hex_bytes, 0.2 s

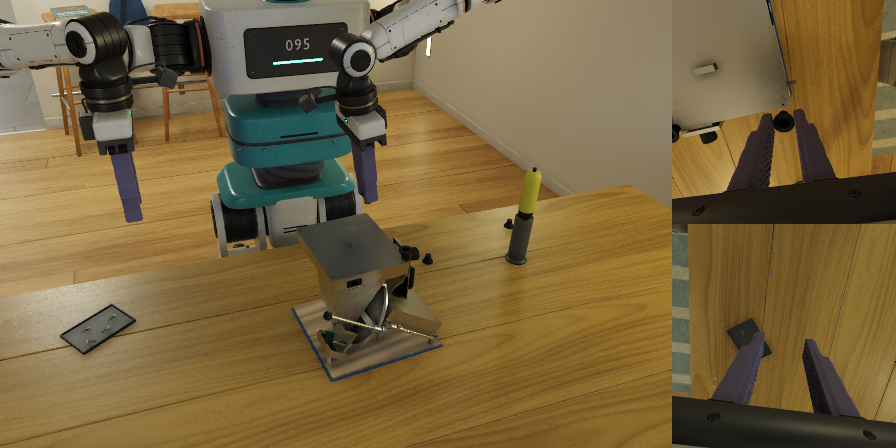R -320 454 775, 0 100 0, 31 0 -95, 44. L 61 513 930, 13 99 4, -31 0 95, 23. Base. Camera 753, 0 53 85, 100 0 0

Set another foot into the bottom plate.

7FE802812800800800A808017F7813800800800D6F800800800
